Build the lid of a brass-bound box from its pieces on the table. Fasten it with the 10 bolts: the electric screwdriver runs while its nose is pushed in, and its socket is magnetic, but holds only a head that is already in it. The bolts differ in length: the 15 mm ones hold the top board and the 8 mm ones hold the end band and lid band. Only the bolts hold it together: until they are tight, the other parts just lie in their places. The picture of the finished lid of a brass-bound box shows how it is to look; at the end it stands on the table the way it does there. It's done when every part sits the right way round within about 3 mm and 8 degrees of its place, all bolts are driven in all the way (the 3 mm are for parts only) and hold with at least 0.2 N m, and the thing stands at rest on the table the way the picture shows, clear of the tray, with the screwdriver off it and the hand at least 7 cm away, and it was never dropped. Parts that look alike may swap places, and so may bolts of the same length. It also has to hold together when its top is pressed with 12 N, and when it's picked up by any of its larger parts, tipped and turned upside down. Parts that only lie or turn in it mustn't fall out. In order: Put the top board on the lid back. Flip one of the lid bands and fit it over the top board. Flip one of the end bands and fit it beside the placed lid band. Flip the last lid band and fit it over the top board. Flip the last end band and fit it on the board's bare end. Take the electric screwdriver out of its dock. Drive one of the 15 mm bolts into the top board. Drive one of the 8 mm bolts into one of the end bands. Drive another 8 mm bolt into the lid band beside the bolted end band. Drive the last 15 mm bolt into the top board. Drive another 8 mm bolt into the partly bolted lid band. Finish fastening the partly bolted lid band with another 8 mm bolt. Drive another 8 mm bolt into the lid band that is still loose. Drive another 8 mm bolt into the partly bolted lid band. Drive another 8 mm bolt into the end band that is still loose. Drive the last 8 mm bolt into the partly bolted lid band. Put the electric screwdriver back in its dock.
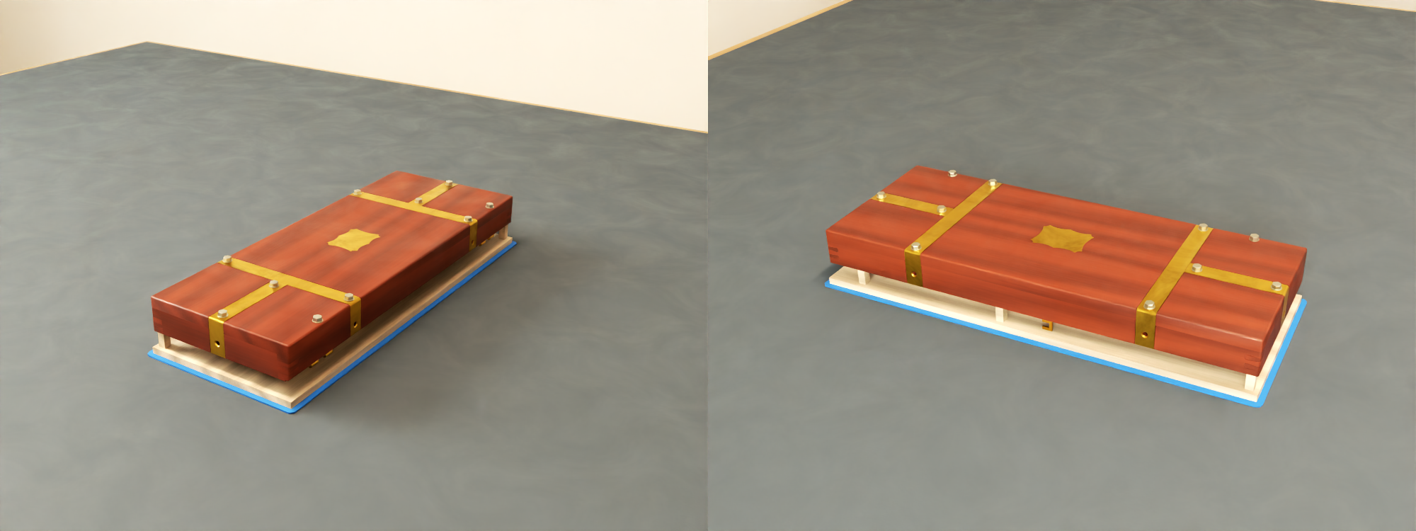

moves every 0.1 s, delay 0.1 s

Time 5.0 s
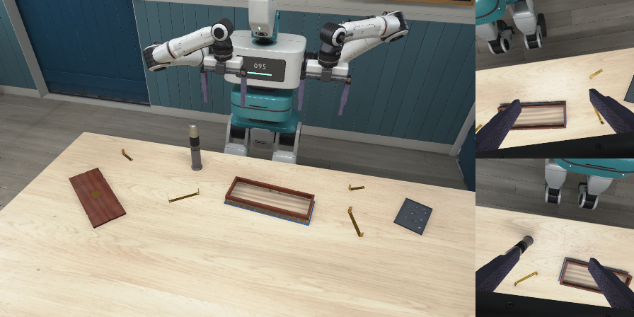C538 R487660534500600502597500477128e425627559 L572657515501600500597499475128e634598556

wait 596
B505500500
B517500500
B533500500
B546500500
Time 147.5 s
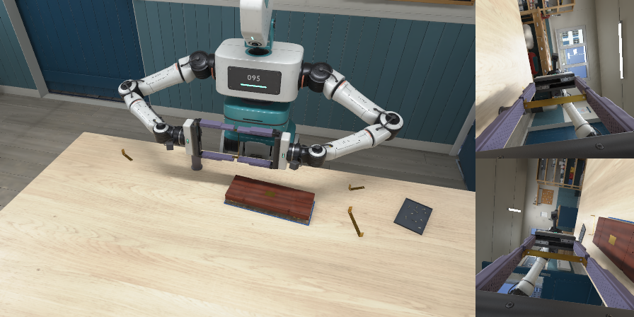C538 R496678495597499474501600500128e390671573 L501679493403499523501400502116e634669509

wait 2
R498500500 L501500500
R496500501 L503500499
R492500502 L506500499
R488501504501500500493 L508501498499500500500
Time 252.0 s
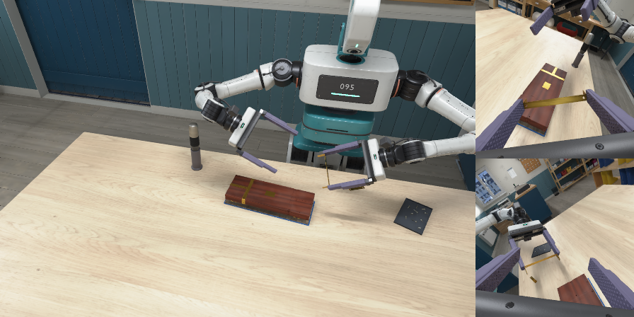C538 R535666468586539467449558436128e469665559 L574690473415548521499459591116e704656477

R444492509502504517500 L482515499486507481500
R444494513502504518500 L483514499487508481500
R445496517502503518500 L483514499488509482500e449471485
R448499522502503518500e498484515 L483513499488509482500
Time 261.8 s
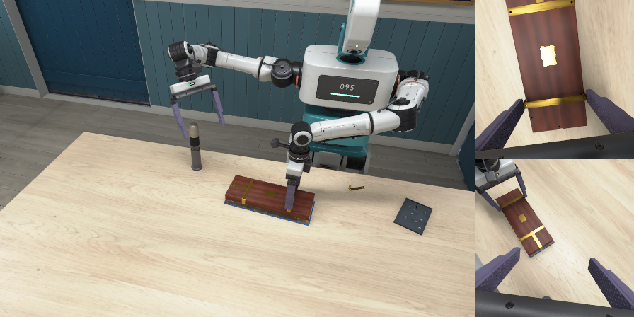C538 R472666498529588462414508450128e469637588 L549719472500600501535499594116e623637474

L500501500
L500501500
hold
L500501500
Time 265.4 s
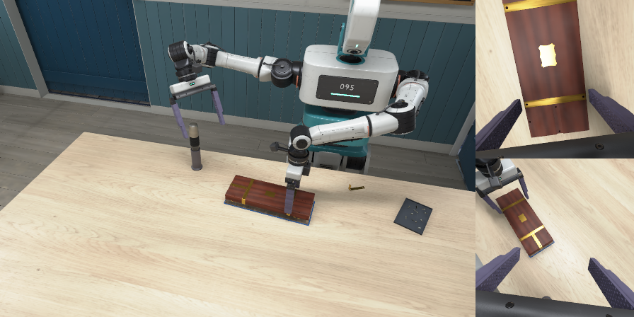C538 R472666498529588462414508450128e469637588 L549722472500600501535499594125e623640474

hold
hold
hold
hold
hold
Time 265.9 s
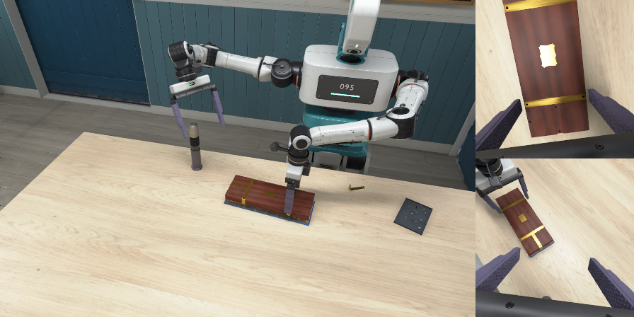C538 R472666498529588462414508450128e469637589 L549722472500600501535499594125e624644473

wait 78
L499498500
L500494500
L500489500
L502486501500501500494
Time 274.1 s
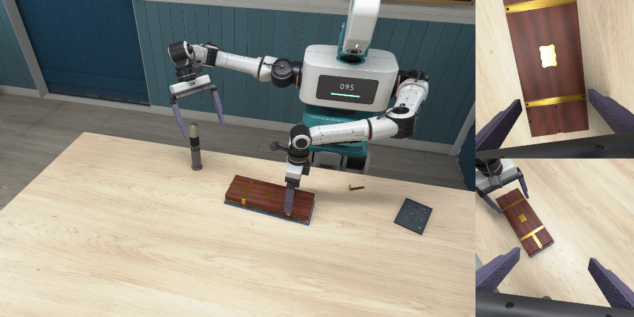C538 R472666498529588462414508450128e469637589 L549721472500600501535499594125e623643473

L506483503500503500500
L511481505500505500480
L518481507500508500500
L524483510500512500464
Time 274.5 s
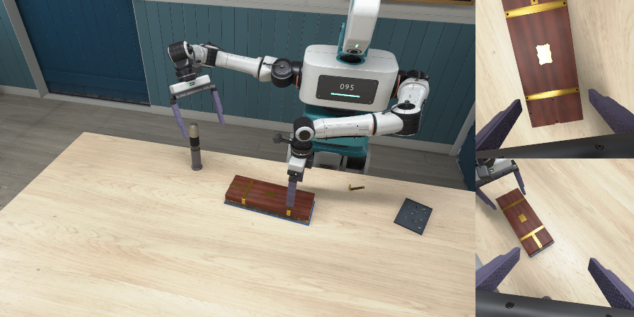C538 R472666498529588462414508450128e469637588 L552714473500600501538499592121e627639472

L530486512500515499500
L534489514501517499480
L536492515501517499500
L537495515501518500479
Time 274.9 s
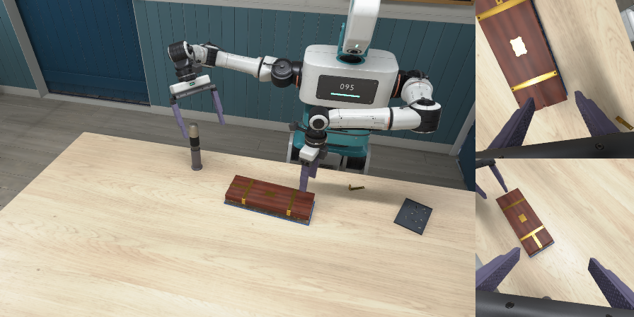C538 R472666498530588462414508450128e469637589 L564708478500600500557499582065e639634468

L538499516500518499500
L538502516500518499485
L538505515501518499500
L538508515501518499493e530501498
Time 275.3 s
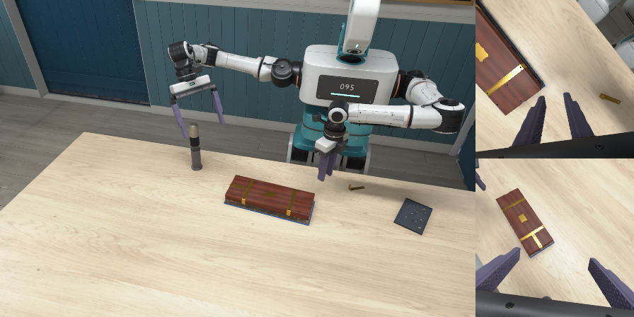C538 R472666498530588462414508450128e469637589 L581707485500600500577500563029e653633465

L537511515501518499500
L536513515501518499500
L533516514500517499500
L530518513500515499500
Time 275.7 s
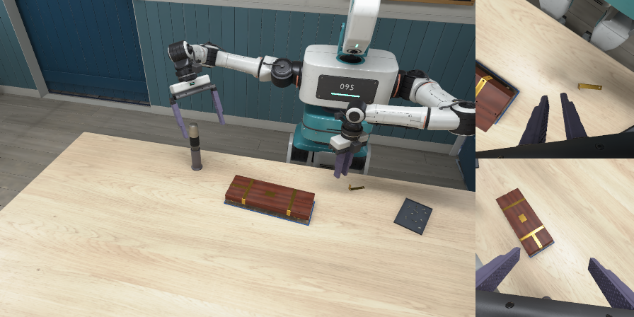C538 R472666498530588462414508450128e469637589 L597711492501600500592499540022e667634465

L524519510501512499500
L518518507501509499500
L511516504500505500500
L505513502500503500500
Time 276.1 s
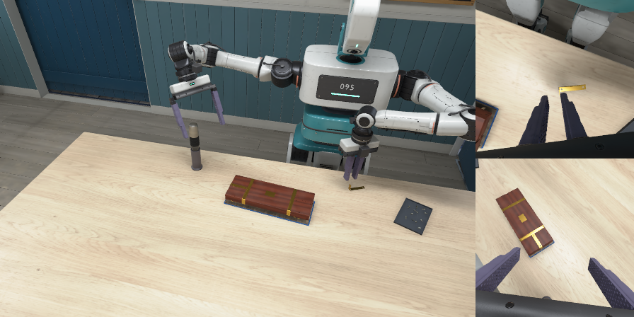C538 R472666498529588462414508450128e469637589 L608719496501600500598499522022e675639465

L502509501
L500505500
hold
hold
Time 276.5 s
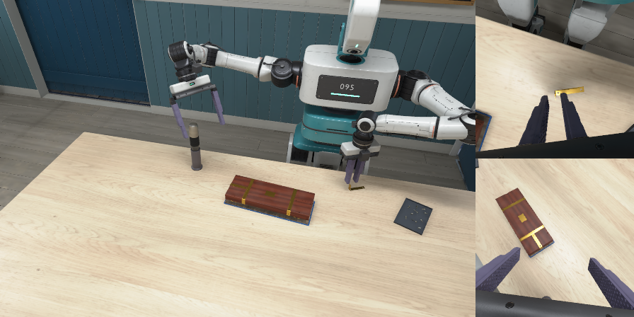C538 R472666498529588462414508450128e469637589 L609723497501600500598499519022e675642465

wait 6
L500501500
L501504500
L501507500
L501510500
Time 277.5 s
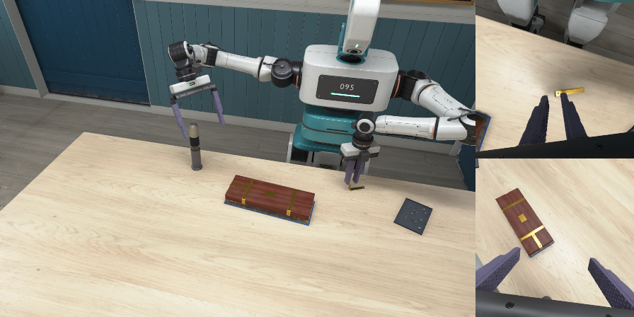C538 R472666498529588462414508450128e469637589 L609724497501600500598499519022e675642465

L500512500
L500512500
L500510500
L501507501
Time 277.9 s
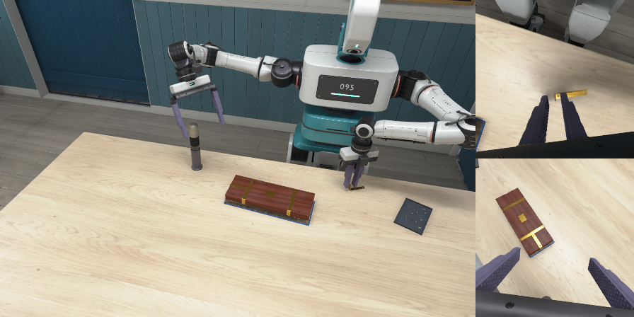C538 R472666498529588462414508450128e469637589 L609729497501600501598499519022e675645465

L500503500499500500477
L500501500
hold
hold
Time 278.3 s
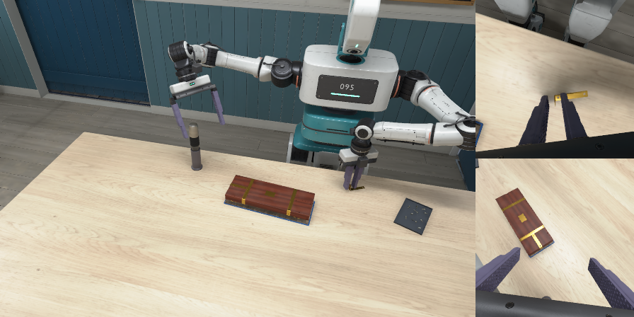C538 R472666498529588462414508450128e469637589 L609731497501600500598499519022e675646465

hold
hold
hold
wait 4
Le506522502
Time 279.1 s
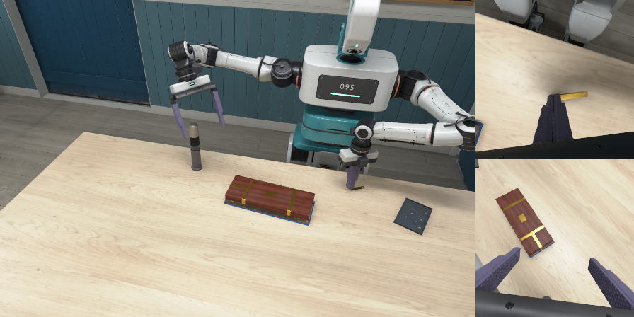C538 R472666498529588462414508450128e469637589 L609731497501600500598499519000e675646465

hold
hold
hold
hold
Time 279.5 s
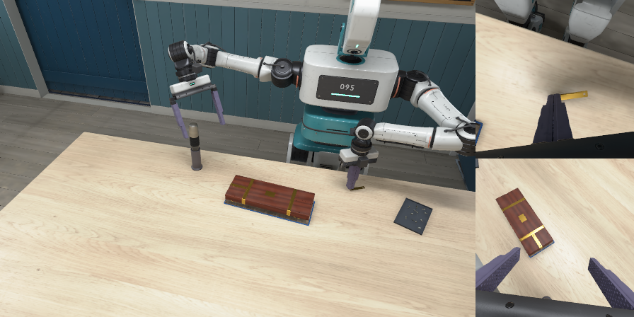C538 R472666498529588462414508450128e469638588 L609731497501600500598499519000e676652465

hold
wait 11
R502500500500500499497 L500499500
R505499499500501498500 L500497500
R511497498500502496488 L500494500
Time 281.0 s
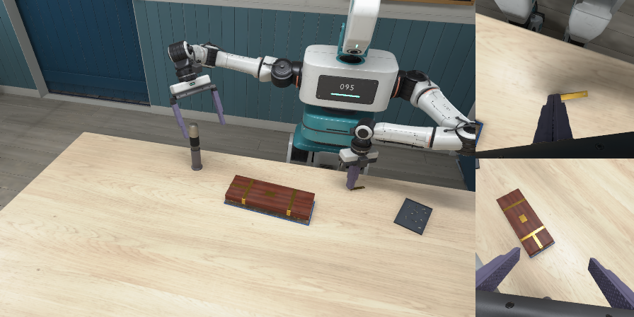C538 R473666498530588462414508450128e469638588 L609730497501600500598499519000e676652465

R520495496501502492500 L500490501
R529494494501503488485 L500486500
R538493492501504485500 L499482499501499502500
R543491491502505483485 L498480497502497504500
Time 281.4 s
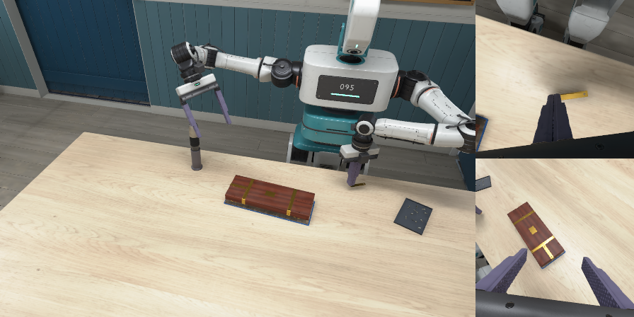C538 R483663495540583462414521454103e469638587 L609725497501600500598499519000e676649465

R546491490502505481500 L496480495503494507500
R547494490503505481485 L492481492504492511500
R547497491504504481500 L490483490505489514500
R546500491504503480485 L489484488506487516500
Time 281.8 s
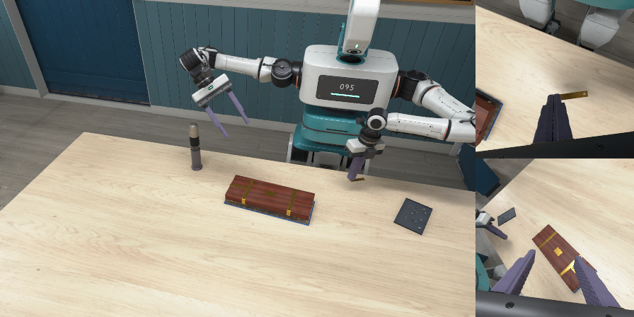C538 R503660491559571462420546462073e468639586 L607717494487599504595511529000e685647467

R545502490504503480500 L488484488508487518500
R545505490505503481485 L488484488509487519500
R546506490505503481500 L488484486510487518500
R545506491506502481489 L488483486511487518500
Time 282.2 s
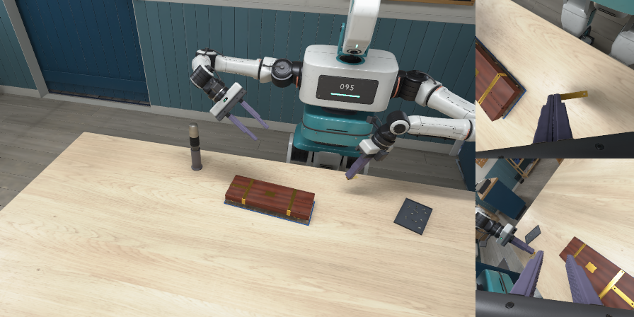C538 R522662487576554463435570470043e468641584 L602710489460591511581530550000e702650475

R544507492506501481500 L488483487512487518500
R543509492507501482494 L489483487513488518500
R542511492507500482500 L489482486514489517500e518506517
R541513492507499482500 L489481486514490517500
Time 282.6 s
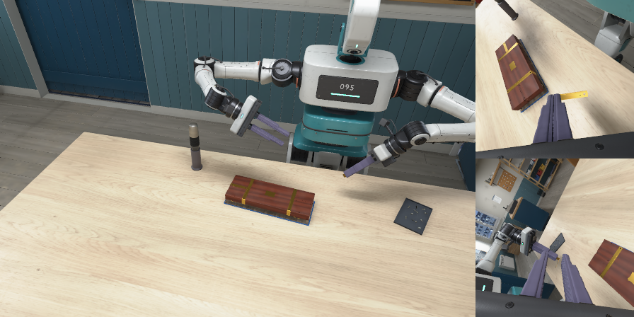C538 R541666483588535467457588480026e467647578 L597702483435574517561537570000e714654484

R539516493508499482500 L489481486515491517500
R538518493508499483500 L489481486516492517500
R537518493508498483500 L490481486516492517500
R535515493507498485500e509533477 L491481487517493517500
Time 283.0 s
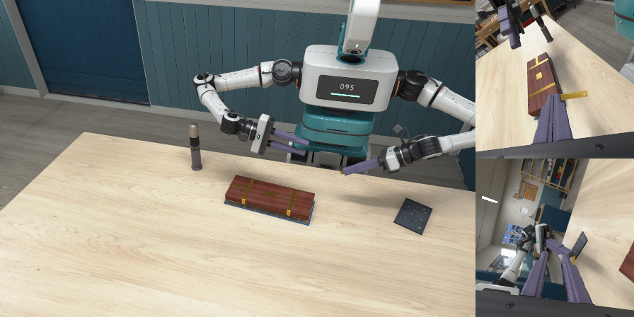C538 R558673480595514472483598490026e467660569 L592694477417551521542532585000e718658490

R533513493506498488500 L491481487517494517500
R528509494504498492500 L491480486517495516500
R522506495503499495500 L491481486517496516500
R515503496 L493482488516497515500
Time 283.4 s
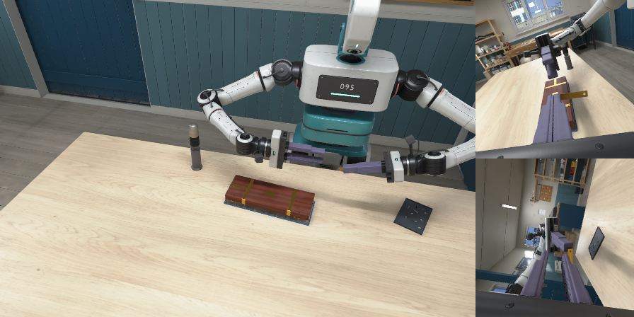C538 R572678477597500476500600498026e472674559 L589686470406523523528517595000e718666492

R510502498 L495485490514498512500
R505500499500500500500 L496489492510499509500
L497493495506499506500
R500500500 L498496497504500504500
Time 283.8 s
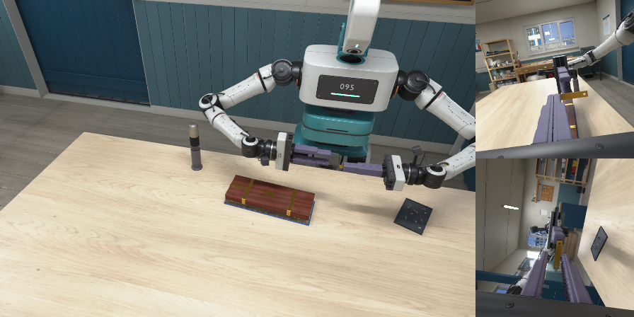C538 R575679476597499476501600499026e474677556 L587680466403503523524503597000e715674492

L499499499
hold
hold
hold
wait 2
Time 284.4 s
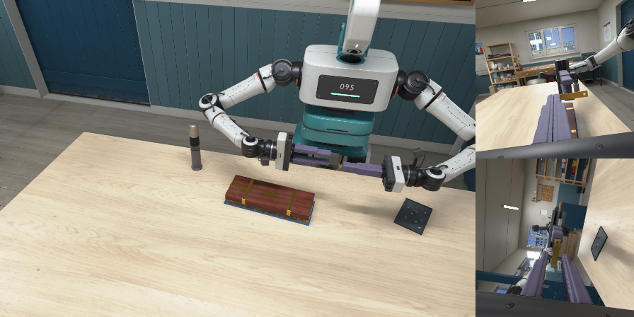C538 R575679476597499476501600499026e474677556 L586680466403500524524502597000e714675492

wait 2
R502500500
R505500499
R510501498
R513501498501501500500
R514500498
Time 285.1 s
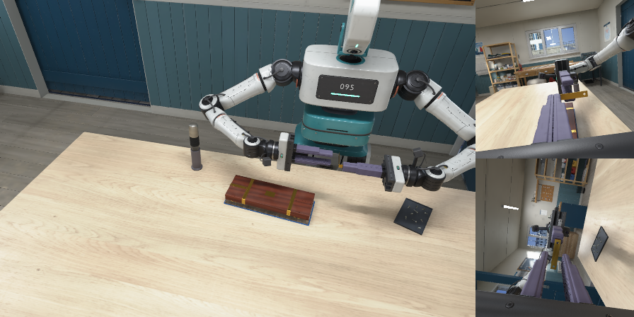C538 R578679476597499476501600499026e474678555 L586680466403500524524502597000e714675492

R513500498
R509501499
R505501499500500500474
hold
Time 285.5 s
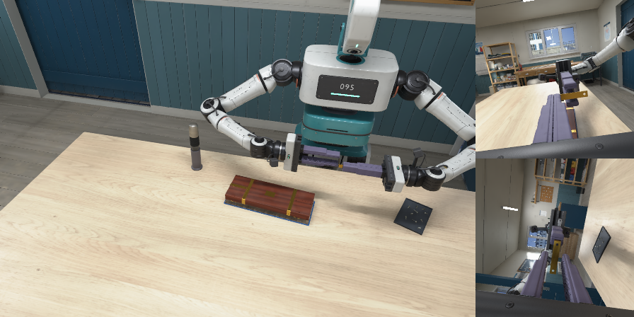C538 R583679475597499475501600500026e476680552 L586680466403500524524502597000e714675492

hold
hold
hold
hold
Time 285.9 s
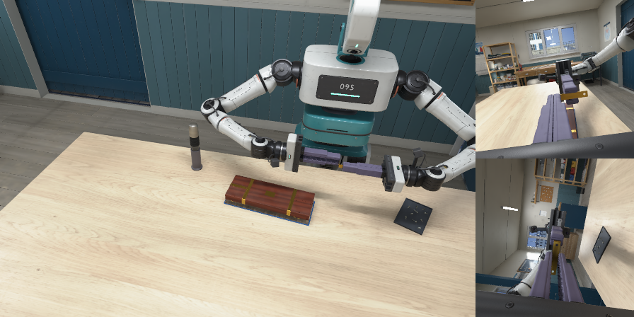C538 R583679475597499475501600500011e476680551 L586680466403500524524502597000e714675492

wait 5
Re502506501
hold
hold
R500499500 L500499500
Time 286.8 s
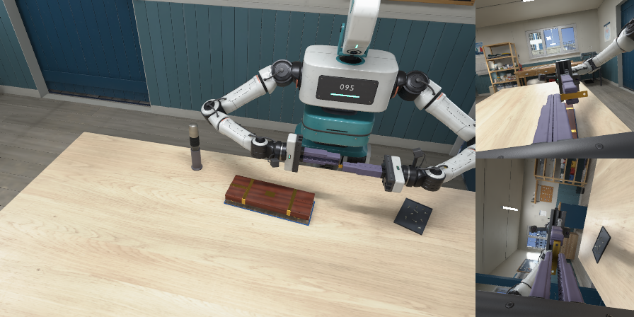C538 R583679475597499475501600500011e476681552 L586680466403500524524501597000e714676492

hold
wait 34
L500500500500500500514
L500500500500500500513
hold
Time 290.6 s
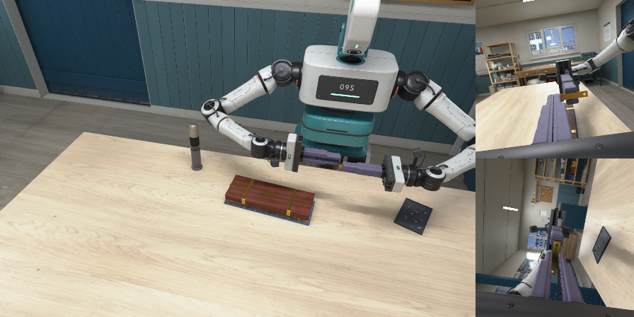C538 R583679475597499475501600500011e476681552 L586679466403500524524502597000e714676492

hold
L501500500
R498500500 L503500500
R496500501 L505500499
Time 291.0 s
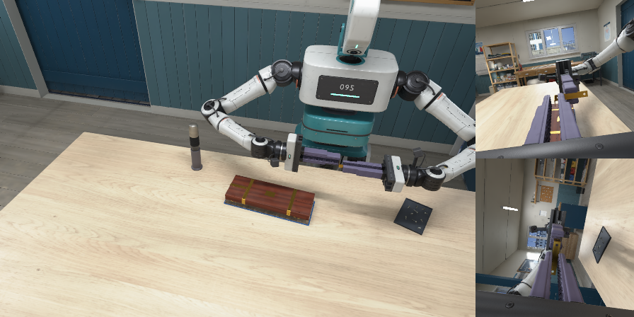C538 R583679475597499475501600500011e476681552 L586679466403500524524502597013e714676492

R494500502 L509500498
R492501502499500502500 L513501496502500498500e508491504
R490504502497499505500 L516503496505500496500
R490507501494499510500 L518506497508500493500
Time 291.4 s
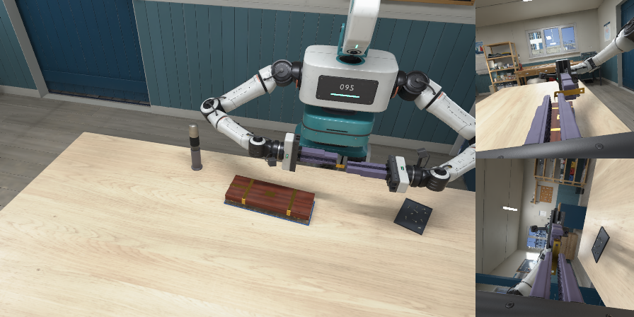C538 R581679475597500475500600500011e475680554 L590680465403501523523500597013e716674494

R491510498492498514500 L518510497512499489500
R493512498490497518500 L518511497516499486500
R493514496489496521500 L519512498519499484500
R494515496488495522500 L519513498520498483500
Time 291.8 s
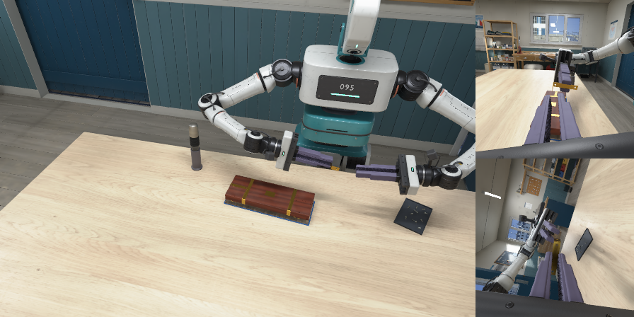C538 R577683475596516477480597488011e473674552 L598683464404512524521479596013e720667495

R494516496487494523500 L519514498520497482500
R493516496488493523500 L519514498520496481500
R492516496489492523500 L519514498520495481500
R492516496489490523500 L520514498520494481500
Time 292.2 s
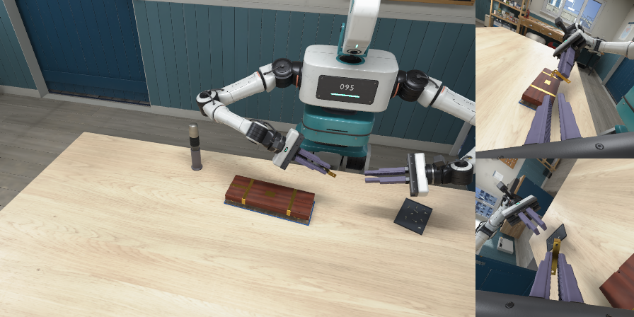C538 R575690474588544480452581467011e472668546 L606689463408530526507448585013e723660496

R492515496490489523500 L519514498519492481500
R491514496491488522500 L519514498518491481500
R491514496492487522500 L519514499518490481500
R491514496493486522500 L520514498517489481500
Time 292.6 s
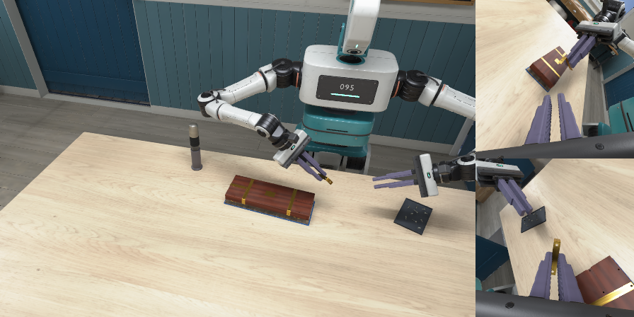C538 R572696472571568484435555447011e475663536 L615695462416547527480427566013e724656497

R491514496494486522500 L520514498516488481500e501489499
R491513497495485521500e515487472 L520513498516487481500
R490513497496484521500 L521513498515487481500
R490512496497483521500 L521513497514486481500
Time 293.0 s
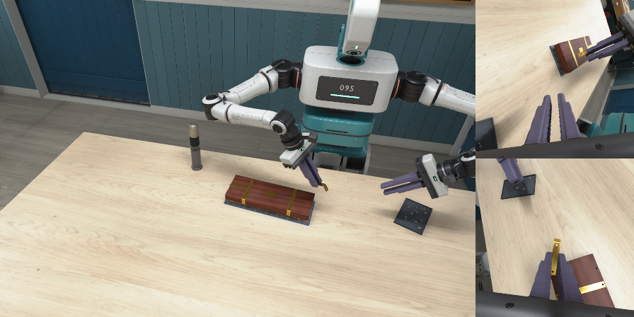C538 R568702470549587490436528428011e481659524 L623701461427563526449424540013e725651497

R491512497499483521500 L520513497513485481500
R491512497500483520500 L521513497512484481500
R491513497501484518500 L521513498512483482500
R492515498501487514500 L521512498511482482500
